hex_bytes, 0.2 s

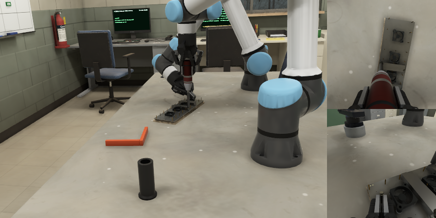R 113 427 1516, 55 50 -67, -77 0 -63, 2. L 89 267 1355, -1 100 1, -93 -1 35, 36. Camera 463, -2 31 95, 100 5 0

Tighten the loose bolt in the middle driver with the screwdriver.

800800800800800800FE0800800800800800800B00
